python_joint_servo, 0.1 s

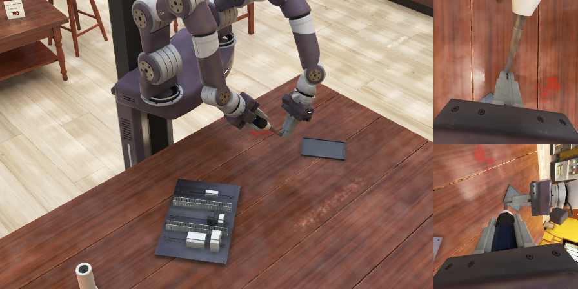R joints 14 -5 50 121 92 43 -70, 355 -106 196, 35 61 -71, 35 61 71, 33. L joints -16 43 16 95 40 39 42, 411 -5 98, -20 -36 -91, -87 50 0, 2. Torso joints 700. Base. Camera 860 -1362 1218, -35 68 -64, 89 46 1
right.servo_j([0.244, -0.089, 0.880, 2.108, 1.603, 0.753, -1.226])
right.gripper.move(0.033)
left.servo_j([-0.281, 0.754, 0.275, 1.663, 0.693, 0.681, 0.735])
left.gripper.move(0.002)
torso.move(0.700)
base.move(0.000, 0.000, 0.000)

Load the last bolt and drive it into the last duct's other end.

right.servo_j([0.225, -0.084, 0.894, 2.096, 1.629, 0.749, -1.235])
right.gripper.move(0.000)
left.servo_j([-0.281, 0.751, 0.274, 1.663, 0.697, 0.686, 0.732])
left.gripper.move(0.000)
base.move(0.000, 0.000, 0.001)
